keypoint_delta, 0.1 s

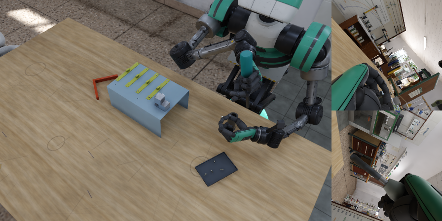R 206 617 541, -69 23 -69, 69 -9 -72, 0, tips 15 51 120, 24 45 124, 5 37 118, -10 39 72, -22 38 69. L 200 805 604, -71 -22 67, 69 0 73, 0, tips 18 -39 106, 19 -52 108, 7 -44 69, -10 -41 61, -21 -40 55. Base. Camera 1013, -1 78 62, 100 1 0

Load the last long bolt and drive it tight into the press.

R500498500501502501501503501t514525484i491476485m499495496r500501494l502502490 L500500500t501498498i500501500m500500500l500500499 B500500500
